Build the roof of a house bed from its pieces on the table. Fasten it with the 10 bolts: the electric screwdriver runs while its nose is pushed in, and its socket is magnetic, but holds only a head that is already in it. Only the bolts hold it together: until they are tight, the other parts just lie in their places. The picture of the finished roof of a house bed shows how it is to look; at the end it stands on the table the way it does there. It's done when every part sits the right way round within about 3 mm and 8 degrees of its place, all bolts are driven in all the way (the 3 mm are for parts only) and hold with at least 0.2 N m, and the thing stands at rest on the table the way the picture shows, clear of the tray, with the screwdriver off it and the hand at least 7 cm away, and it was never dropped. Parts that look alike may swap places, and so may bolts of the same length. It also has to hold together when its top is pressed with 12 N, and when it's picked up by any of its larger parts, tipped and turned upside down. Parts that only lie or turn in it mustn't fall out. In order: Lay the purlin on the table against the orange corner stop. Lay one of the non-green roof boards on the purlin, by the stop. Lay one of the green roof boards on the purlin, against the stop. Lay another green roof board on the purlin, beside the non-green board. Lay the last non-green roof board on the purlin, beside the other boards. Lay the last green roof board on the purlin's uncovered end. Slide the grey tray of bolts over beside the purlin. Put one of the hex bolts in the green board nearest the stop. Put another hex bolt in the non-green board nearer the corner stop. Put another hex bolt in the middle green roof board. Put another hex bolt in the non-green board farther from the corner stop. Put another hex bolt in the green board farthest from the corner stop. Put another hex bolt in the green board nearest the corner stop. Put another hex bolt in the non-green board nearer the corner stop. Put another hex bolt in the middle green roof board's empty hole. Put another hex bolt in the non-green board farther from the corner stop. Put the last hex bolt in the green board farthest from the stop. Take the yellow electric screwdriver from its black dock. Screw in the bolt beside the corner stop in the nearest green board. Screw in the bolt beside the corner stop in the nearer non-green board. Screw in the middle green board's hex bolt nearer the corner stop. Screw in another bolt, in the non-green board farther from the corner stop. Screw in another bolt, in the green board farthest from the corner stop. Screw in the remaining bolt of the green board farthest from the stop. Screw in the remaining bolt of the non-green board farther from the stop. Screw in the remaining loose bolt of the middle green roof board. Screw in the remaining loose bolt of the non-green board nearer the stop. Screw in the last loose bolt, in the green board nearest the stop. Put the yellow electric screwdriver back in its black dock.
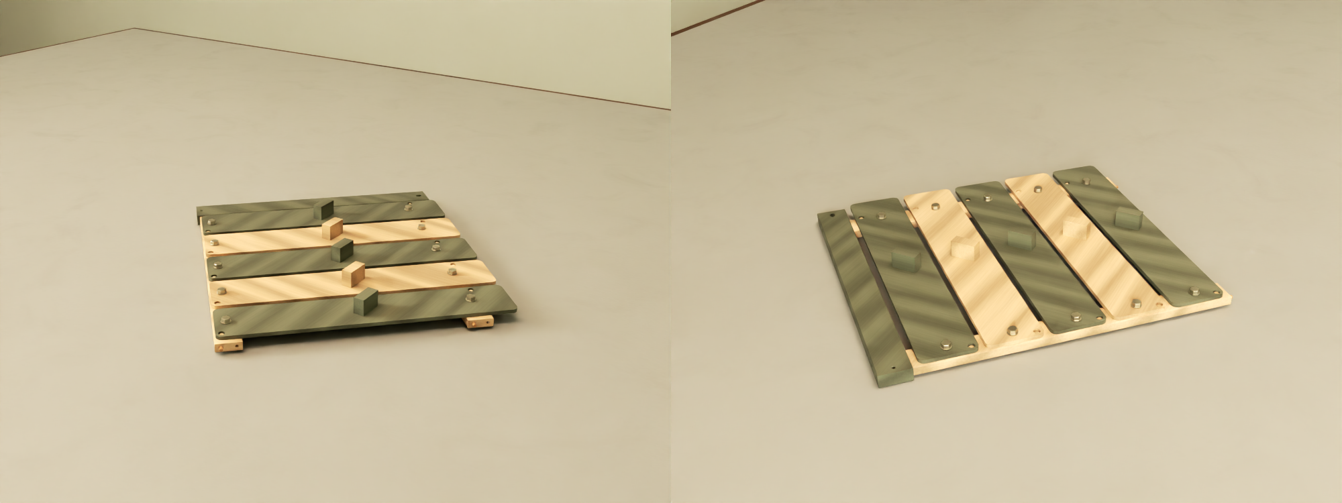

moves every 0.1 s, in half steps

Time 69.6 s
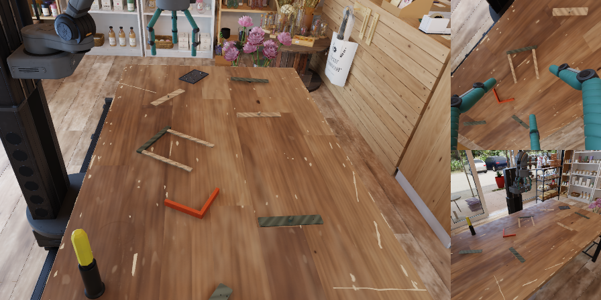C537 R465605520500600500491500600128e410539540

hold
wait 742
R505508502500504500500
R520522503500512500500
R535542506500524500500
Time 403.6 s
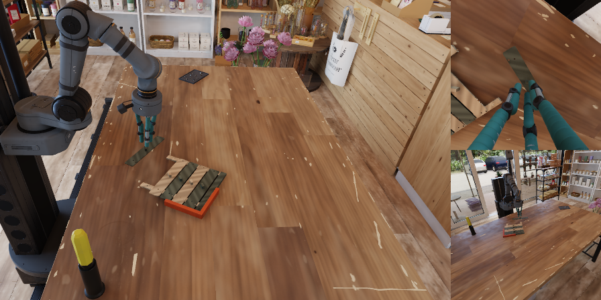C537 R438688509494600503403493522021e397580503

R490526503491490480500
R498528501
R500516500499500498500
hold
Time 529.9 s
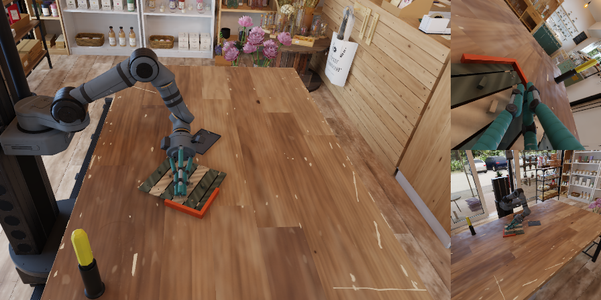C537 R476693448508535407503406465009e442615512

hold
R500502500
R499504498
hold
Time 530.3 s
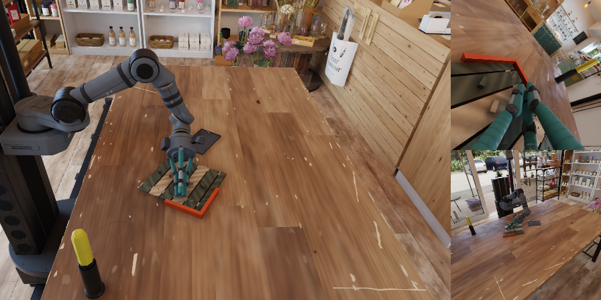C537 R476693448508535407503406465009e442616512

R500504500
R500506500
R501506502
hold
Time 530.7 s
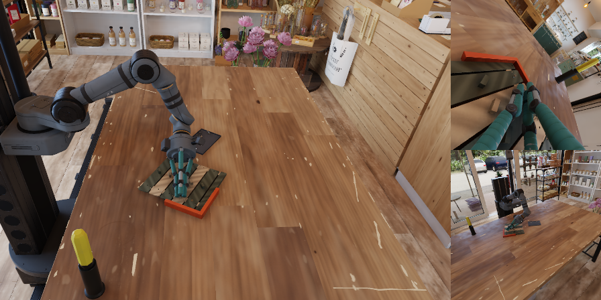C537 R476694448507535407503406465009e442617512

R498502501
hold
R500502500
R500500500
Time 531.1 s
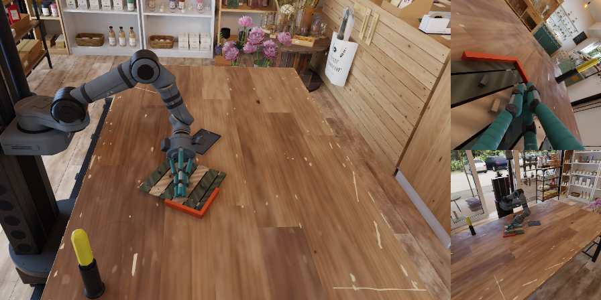C537 R476694448508535407503406465009e442617512

hold
hold
hold
hold
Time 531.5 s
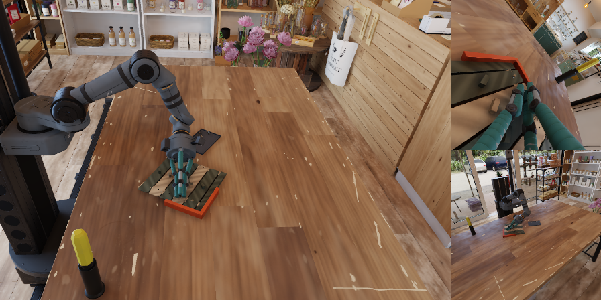C537 R476694448508535407503406465009e442617512

hold
hold
hold
hold
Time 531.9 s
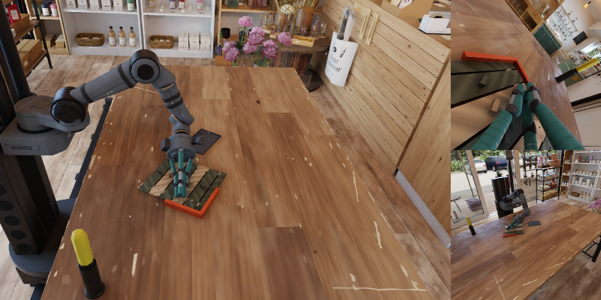C537 R476694448508535407503406465009e442617512

hold
hold
hold
hold
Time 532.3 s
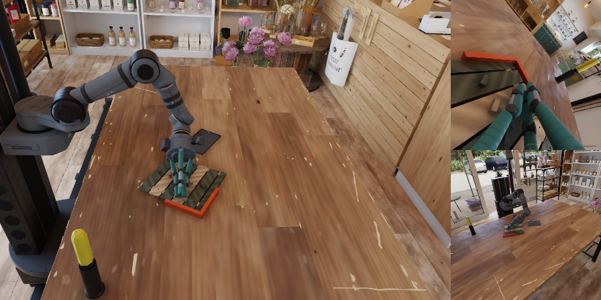C537 R476694448508535407503406465009e442617512

hold
hold
hold
hold
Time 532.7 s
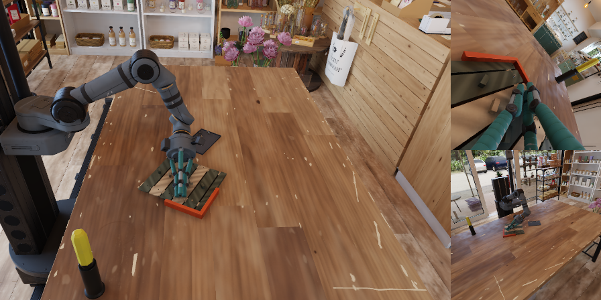C537 R476694448508535407503406465009e442617512

hold
hold
hold
hold
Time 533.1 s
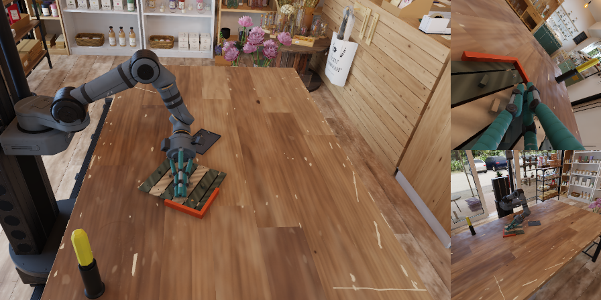C537 R476694448508535407503406465009e442617512

hold
hold
hold
hold
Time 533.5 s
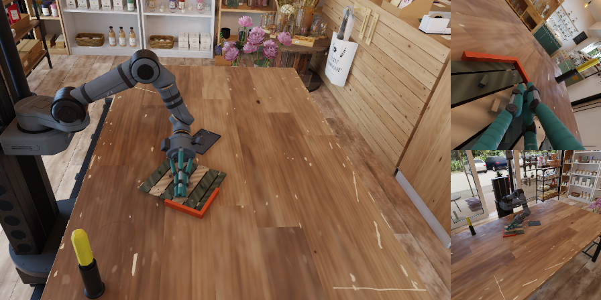C537 R476694448508535407503406465009e442617512

hold
hold
hold
hold
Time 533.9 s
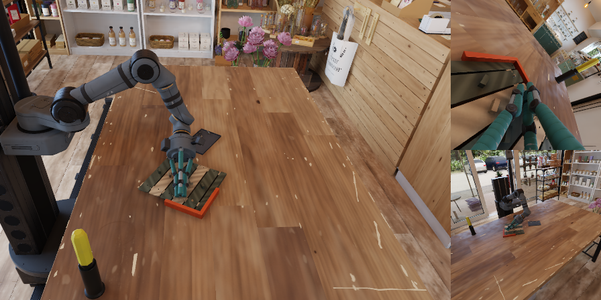C537 R476694448508535407503406465009e442617512

hold
hold
hold
hold
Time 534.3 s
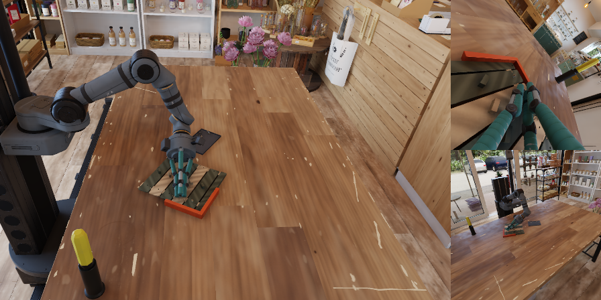C537 R476694448508535407503406465009e442617512

hold
hold
hold
hold
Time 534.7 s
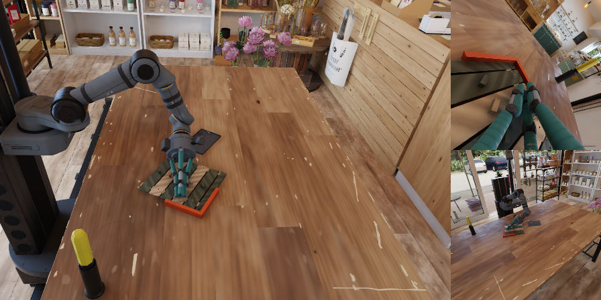C537 R476694448508535407503406465009e442617512

hold
hold
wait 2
R500500500500500500506
hold
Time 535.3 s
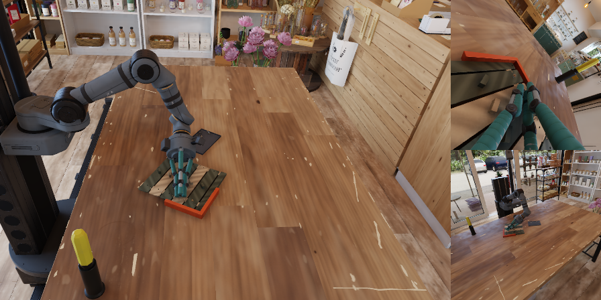C537 R476694448508535407503406465011e442617512

hold
hold
hold
hold
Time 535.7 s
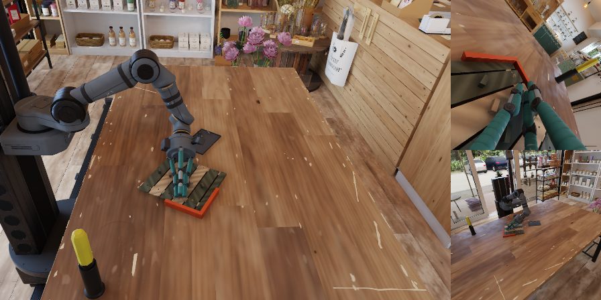C537 R476694448508535407503406465015e442617512

R500498500
hold
hold
hold
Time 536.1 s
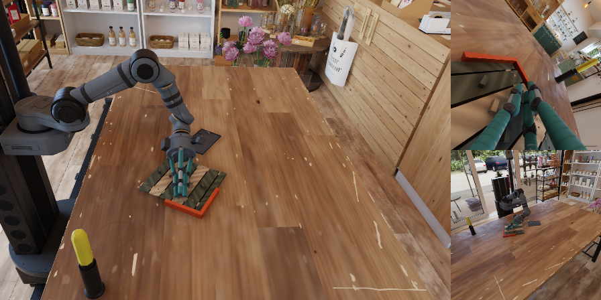C537 R476694448508535407503406465015e442616512

hold
hold
hold
hold
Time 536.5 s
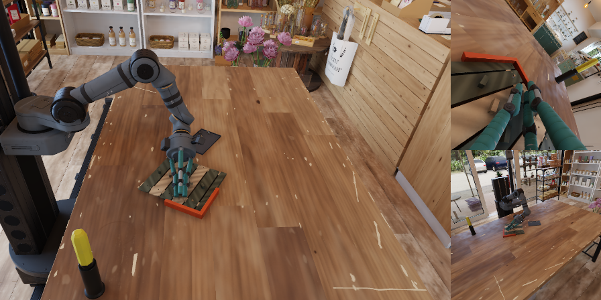C537 R476694448508535407503406465015e442616512

hold
hold
hold
hold
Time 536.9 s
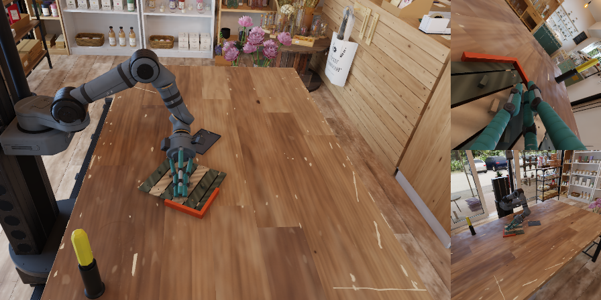C537 R476694448508535407503406465015e442616512

hold
hold
hold
hold
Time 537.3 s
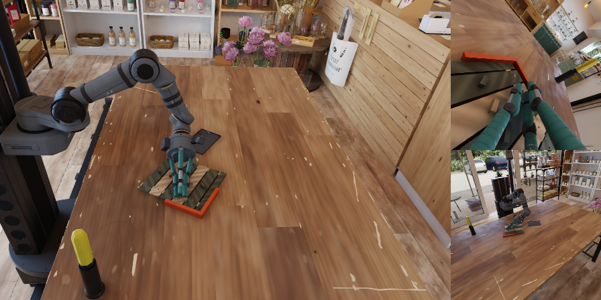C537 R476694448508535407503406465015e442616512

hold
hold
hold
hold
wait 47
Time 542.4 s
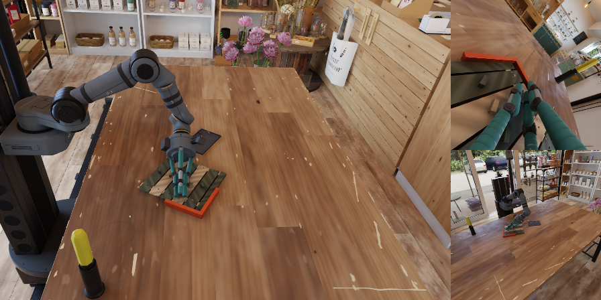C537 R476694448508535407503406465015e442616512

R500494500
R500482500
R500468504501500497506
R501456511504504491500
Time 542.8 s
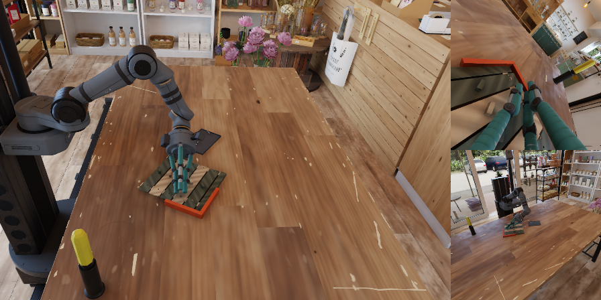C537 R476689449508536407501407464018e440613512

R503454521509508484500
R504470537520516466500
R509488550528524451500
R510498556528530448500
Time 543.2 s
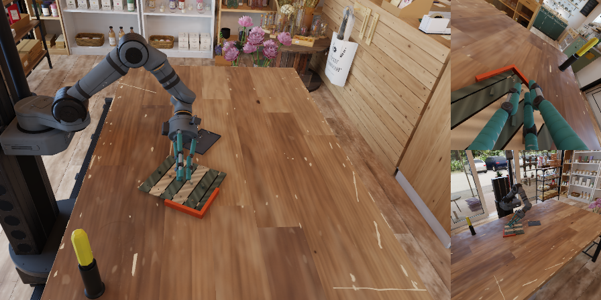C537 R477683458507549413469418452021e434604513

R509502559529532450500
R508506560532534450500
R508506560533536452500
R511504558532538455500
